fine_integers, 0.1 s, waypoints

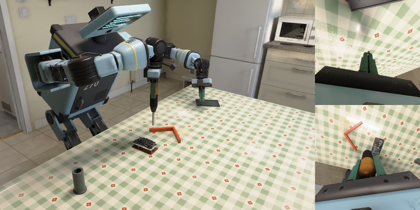R 492 -20 1008, 0 0 -100, 50 -87 0, 34. L 523 422 843, 28 -34 -90, 95 21 22, 2. Base. Camera 1109 -866 1429, -52 74 -41, 81 59 3
49195,-1954,100780,-30344,-8131,39,3420,52325,42220,84284,17300,20578,-1119,162,0,0,0

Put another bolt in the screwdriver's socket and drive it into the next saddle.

49194,-1952,100900,-30346,-8129,-216,0,52080,39559,84810,19405,18173,-940,0,-17,-16,-1
